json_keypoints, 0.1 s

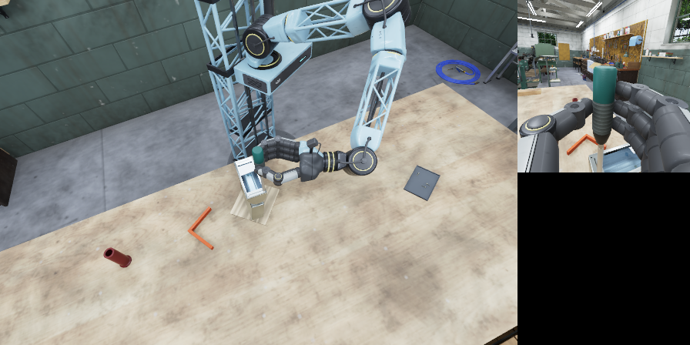R 453 -510 371, -81 -59 3, -59 81 0, 25, tips 0 -26 175, 30 23 178, 0 23 178, -30 23 178. Base. Camera 770 -830 970, -42 39 -82, 78 62 -10
{"arm": {"points": [550.1, -439.3, 366.9, 466.2, -528.0, 371.0, 439.6, -491.2, 370.9], "thumb": [0.0, -26.0, 175.3], "index": [30.3, 22.8, 177.8], "middle": [0.0, 22.7, 177.6], "ring": [-30.3, 22.6, 177.9]}, "base": [0.0, 0.0, 0.000]}

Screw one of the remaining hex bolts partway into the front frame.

{"arm": {"points": [550.2, -439.4, 365.8, 462.0, -522.1, 369.9, 444.0, -497.2, 369.9], "thumb": [0.0, -3.6, 167.0], "index": [30.3, 10.0, 173.6], "middle": [0.0, 11.4, 174.1], "ring": [-30.3, 9.2, 173.6]}}
